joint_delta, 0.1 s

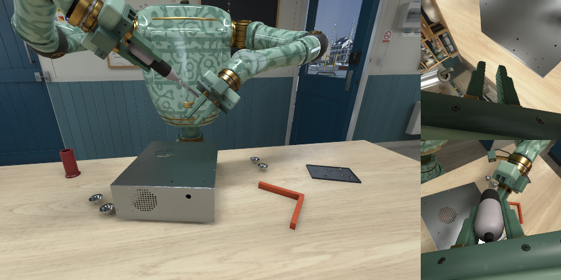R joints 82 32 -63 73 -92 115 28, 489 -98 378, -41 70 -59, 49 71 50, 31. L joints 81 37 -96 110 66 -34 83, 484 -6 240, 34 -72 -61, 33 70 -64, 18. Torso joints 371. Base. Camera 981 -32 364, -93 13 -35, 14 99 -1

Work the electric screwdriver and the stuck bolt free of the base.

R490490506486512497505469 L482508515506467518502500 B500500500
